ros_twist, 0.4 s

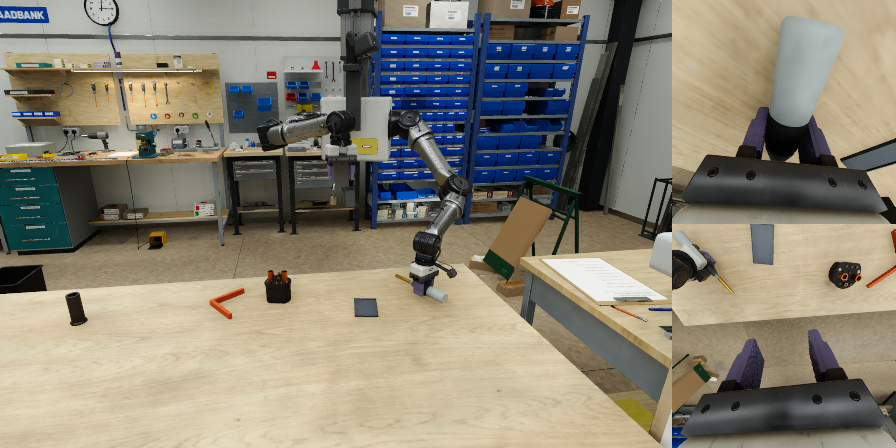R 561 30 433, 0 0 -100, 42 -91 0, 56. L 550 318 38, 0 -1 -100, 76 -65 1, 38. Base. Camera 1810 263 689, -93 -19 -32, -19 98 -1

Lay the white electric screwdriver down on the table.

right_twist: {linear: {x: 0.000, y: 0.000, z: 0.000}, angular: {x: 0.00, y: 0.00, z: 0.00}}
right_gripper: {position: 0.056}
left_twist: {linear: {x: 0.000, y: 0.002, z: -0.032}, angular: {x: 0.00, y: 0.00, z: 0.00}}
left_gripper: {position: 0.000}
cmd_vel: {linear: {x: 0.000, y: 0.000}, angular: {z: 0.000}}
